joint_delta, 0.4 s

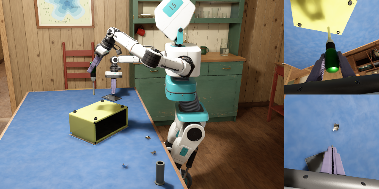R joints 60 50 -60 78 82 -86 88, 529 -316 85, 2 23 -97, 92 38 11, 2. L joints 116 47 -91 92 90 -80 35, 596 223 407, 54 -12 -83, 22 98 0, 38. Torso joints 365. Base. Camera 288 1880 829, 0 -95 -33, -100 -1 1

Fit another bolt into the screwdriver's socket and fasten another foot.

R492459541535577517596501 L513548519618514481549463 T502 B500500500
